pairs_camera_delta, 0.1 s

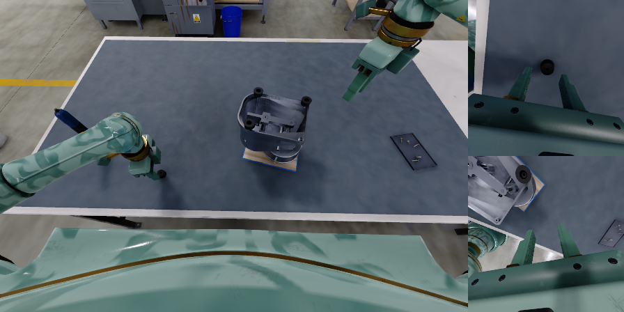R 290 -156 426, 0 47 88, 78 -55 29, 38. L -257 43 587, 0 47 89, -15 -88 46, 47. Base. Head 1 62. Camera 1355, 0 -46 -89

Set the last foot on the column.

L: position x=+0 y=+0 z=+1
